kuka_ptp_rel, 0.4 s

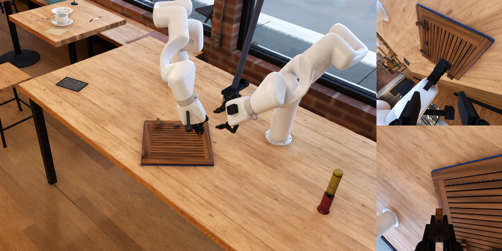R joints 31 29 16 97 20 56 1, 428 135 141, -27 30 -92, 48 -78 -40, 9. L joints 42 -37 -45 153 31 47 -44, 412 225 235, 17 -73 -66, 48 65 -59, 58. Camera 1456 943 1137, -61 -52 -60, -68 73 6

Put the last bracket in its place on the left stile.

R: PTP_REL {A1 16.50, A2 8.82, A3 -7.53, A4 -9.74, A5 -18.72, A6 0.70, A7 10.58}
R: GRIP(0.3)
L: PTP_REL {A1 -17.53, A2 -0.50, A3 5.25, A4 -5.03, A5 -8.26, A6 13.45, A7 27.82}
